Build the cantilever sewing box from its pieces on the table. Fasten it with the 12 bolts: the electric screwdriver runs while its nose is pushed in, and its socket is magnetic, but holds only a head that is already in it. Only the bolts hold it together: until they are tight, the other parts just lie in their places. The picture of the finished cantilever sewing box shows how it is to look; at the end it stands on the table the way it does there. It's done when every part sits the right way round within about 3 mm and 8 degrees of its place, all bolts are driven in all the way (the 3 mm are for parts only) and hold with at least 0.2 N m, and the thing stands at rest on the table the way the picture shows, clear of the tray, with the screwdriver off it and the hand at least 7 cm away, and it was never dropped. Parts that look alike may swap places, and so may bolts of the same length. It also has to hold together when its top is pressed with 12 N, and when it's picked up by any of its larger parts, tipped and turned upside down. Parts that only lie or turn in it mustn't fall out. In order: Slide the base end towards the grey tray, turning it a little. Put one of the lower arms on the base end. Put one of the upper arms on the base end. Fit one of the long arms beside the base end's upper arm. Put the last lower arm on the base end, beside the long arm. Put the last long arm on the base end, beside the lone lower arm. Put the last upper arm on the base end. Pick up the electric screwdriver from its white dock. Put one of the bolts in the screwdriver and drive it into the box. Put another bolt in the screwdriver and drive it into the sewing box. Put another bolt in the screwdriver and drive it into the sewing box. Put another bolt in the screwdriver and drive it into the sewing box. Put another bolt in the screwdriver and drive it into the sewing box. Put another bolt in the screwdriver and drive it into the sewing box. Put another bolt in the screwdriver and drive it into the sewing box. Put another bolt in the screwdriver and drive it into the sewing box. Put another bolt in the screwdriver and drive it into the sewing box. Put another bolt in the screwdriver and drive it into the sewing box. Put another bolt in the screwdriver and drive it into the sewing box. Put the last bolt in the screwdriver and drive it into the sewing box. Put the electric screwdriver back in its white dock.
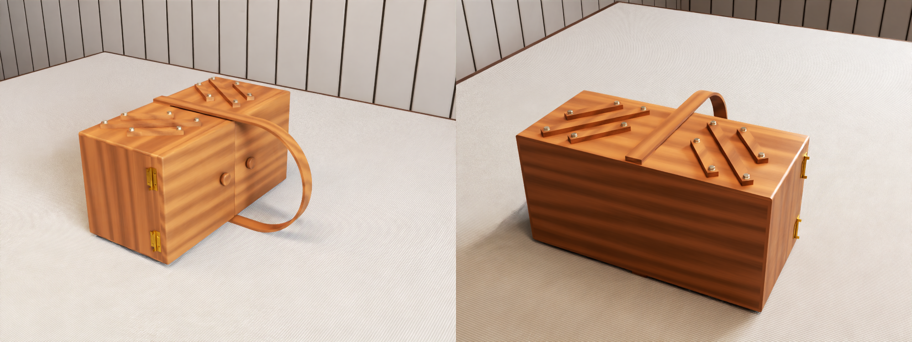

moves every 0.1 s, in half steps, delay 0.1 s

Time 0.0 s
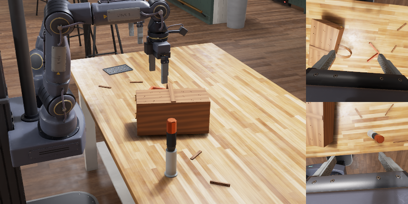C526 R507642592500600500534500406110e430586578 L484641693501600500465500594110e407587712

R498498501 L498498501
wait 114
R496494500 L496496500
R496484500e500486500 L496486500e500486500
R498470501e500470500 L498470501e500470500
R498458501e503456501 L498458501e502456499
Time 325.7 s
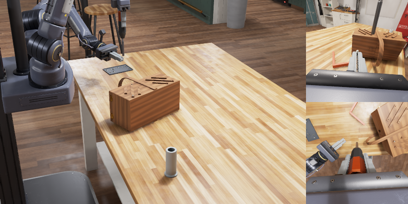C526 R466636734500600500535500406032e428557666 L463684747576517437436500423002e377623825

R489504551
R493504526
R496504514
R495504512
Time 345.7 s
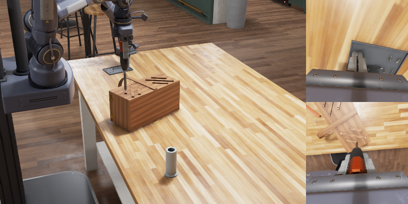C526 R473648659500600500535500406032e412554624 L463726826500600501421501439002e432608785

hold
R500502500
R500502500
R497502499
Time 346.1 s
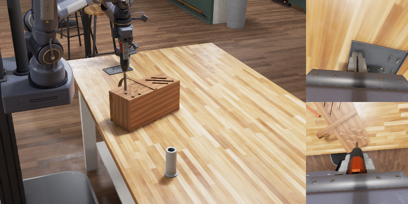C526 R473649659500600500535500406032e412554624 L463726826500600501421501439002e432608785

R497500499
hold
R498498501
hold
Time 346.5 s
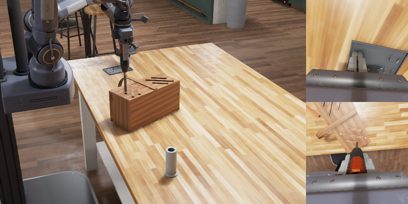C526 R473649659500600501535500406032e413554624 L463726826500600501421501439002e432608785

hold
hold
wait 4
R497500499 L498490496499498498500
R497502499 L497476490498498496500
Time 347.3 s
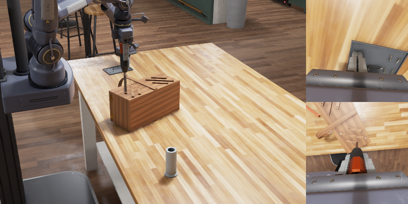C526 R473650659500600500535500406032e413554624 L463726826500600501421501439002e432608785

R497504499 L499460471488498486500
R497508499 L501452445474494473500
L499448421466492461500
R497506499 L501448402462492457500
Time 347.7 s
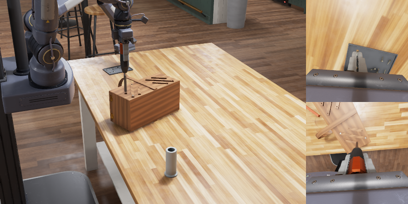C526 R473650659500600500535500406032e413554624 L463719820511599492423503437002e425599788

R497506499 L502446393461492460500
R497508499 L504446392462494461500
L503446394462494461500
L501448398460494462500
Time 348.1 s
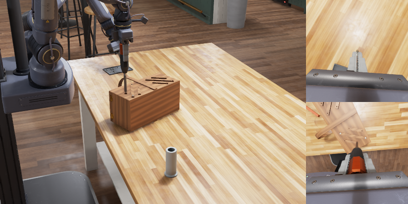C526 R473651659500600500535500406032e413554625 L464708797541585467428508431002e405590801

R496506500 L501450398460494462500
L501450398460496462500
R497506499 L497448395459496461500
R497508499 L493448397459496461500
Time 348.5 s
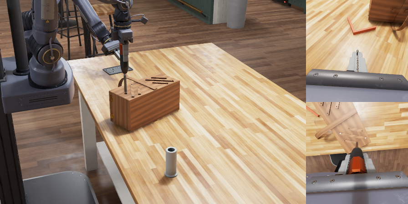C526 R473651659501600500535500406032e413554625 L464698774563558448433505426002e387597815

L493450402461496464500e455604544
R497508499 L493454409463498468500
L493460427475498479500
L494470451491500491500
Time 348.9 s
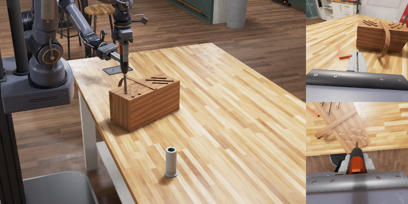C526 R473651659501600500535500406032e414554625 L463688753575523438436501423002e377619825

R496508497 L497482472
R496510497
hold
hold
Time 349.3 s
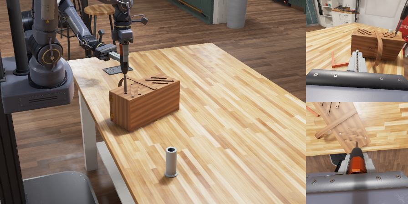C526 R473651659500600500535500406032e414554625 L462683746575518437436500423002e376623825

hold
hold
hold
hold
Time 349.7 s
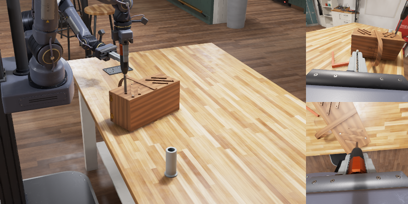C526 R473651659500600500535500406032e414554625 L462684746575518437436500423002e376623825

hold
hold
hold
hold
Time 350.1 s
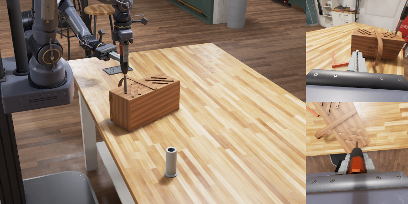C526 R473651659501600500535500406032e414554625 L462684746575518437436500423002e376623825

hold
hold
hold
hold
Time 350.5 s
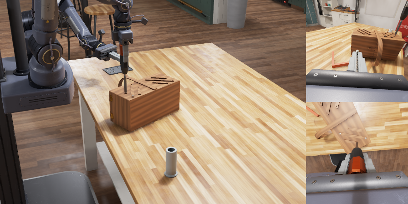C526 R473652659501600500535500406032e414554625 L462684746575518437436500423002e376623825

hold
hold
hold
hold
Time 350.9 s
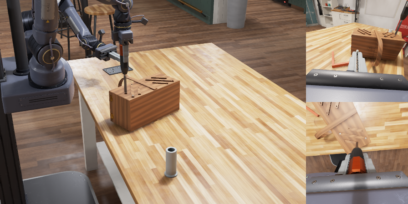C526 R473652659501600500535500406032e414554625 L462684746575518437436500423002e376623825

hold
hold
hold
hold
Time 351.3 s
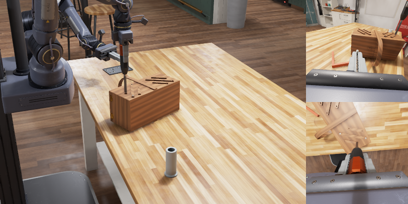C526 R473652659501600500535500406032e414554625 L462684746575518437436500423002e376623825

hold
hold
hold
hold
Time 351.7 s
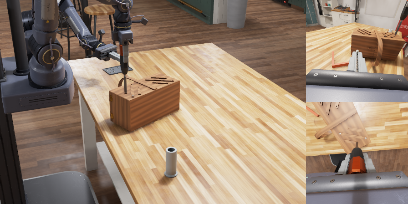C526 R473652659501600500535500406032e414554625 L462684746575518437436500423002e376623825

hold
hold
hold
hold
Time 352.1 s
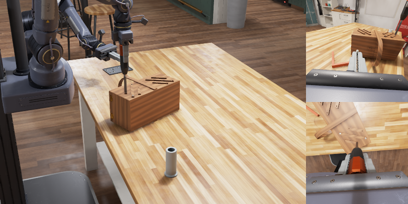C526 R473652659501600500535500406032e414554625 L462684746575518437436500423002e376623825

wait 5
R497502499
R497498499
R497496499500498500500
R495496498500492500500
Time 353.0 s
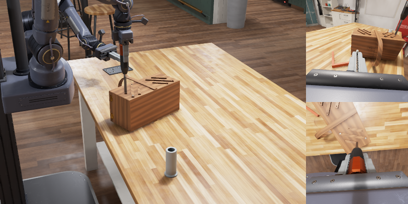C526 R473651659500600500535500406032e414554625 L463684746575518437436500423002e376623825

R495496498502490499500
R497494499
R498486501
R499474503501500502500
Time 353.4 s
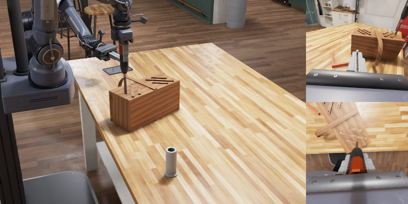C526 R473651659501600500539500408032e413555624 L463683746575518437436500423002e376623825

R497466515
R495460539500502500500
R492462563
R487470582
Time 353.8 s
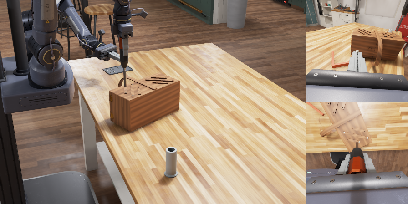C526 R473644663500600501539500408032e412554624 L462683746575518437436500423002e376623825

R486478593500502500500
R489482599
R488486601
R485486601500502500500
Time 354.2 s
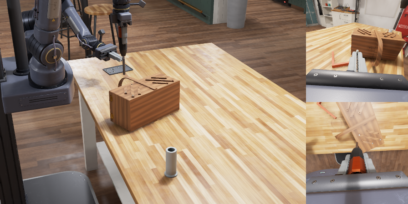C526 R471639683500600500538500407032e418554631 L463683746575518437436500423002e376623825

R484486599
R484488599502502499500
R486492598
R486492602503502501500
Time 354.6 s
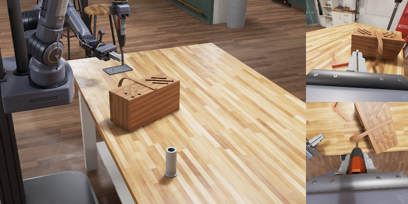C526 R468637706500600500536500407032e426554644 L462684746575518437436500423002e376623825

R487494600
R486498598500502500500
R488502592 L498498496
R490502580
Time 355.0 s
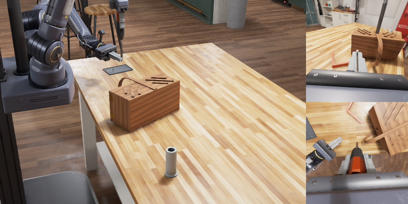C526 R465636729500600500535500406032e431558661 L462684746575518437436500423002e376623825

R491502557502502499500
R495502534
R498504517
R498504513
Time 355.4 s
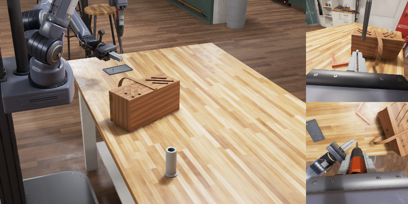C526 R463638743500600500534500406032e433561672 L462683746575518437436500423002e376623825

R497502511
R497502511
R497500508
hold
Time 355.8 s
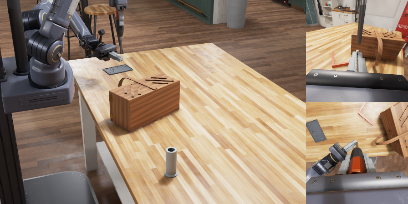C526 R463639746500600500534500406032e434563675 L462683746575518437436500423002e376623825

hold
R498498496
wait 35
L499492498
L500486500
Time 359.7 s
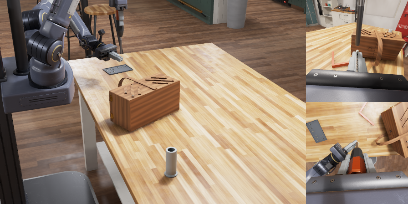C526 R463639747500600500534500406032e434563676 L462683746575518437436500423002e376623825

L500484500
L499486498
L499488498
L499492498
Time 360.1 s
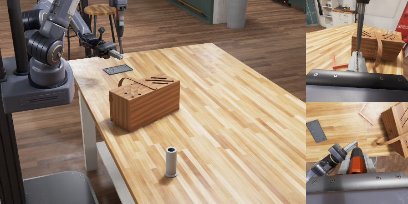C526 R463639747500600500534500406032e434563676 L463681747575518437436500423002e376620825

L499494498
L499494498
L498494496
hold
